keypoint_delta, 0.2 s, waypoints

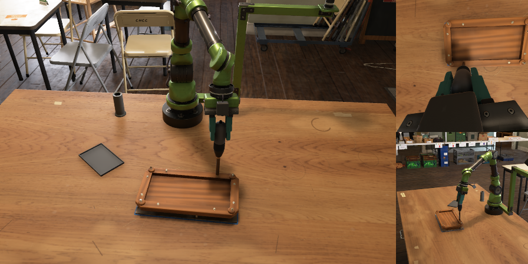R 72 621 783, 1 97 -25, -100 0 -5, 35. Camera 830, 1 61 79, 100 -1 0

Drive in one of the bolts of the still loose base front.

R500504500489500501510500502
